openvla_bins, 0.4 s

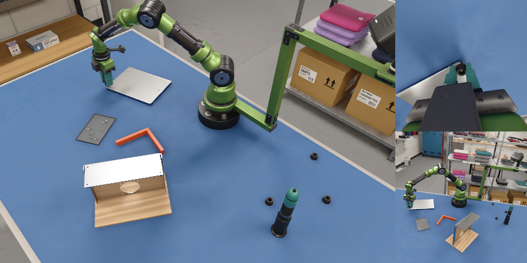R -388 -217 1408, -4 67 74, -70 -55 46, 24. Camera 913, 1 -69 -72

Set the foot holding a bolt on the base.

129 130 130 128 128 128 0
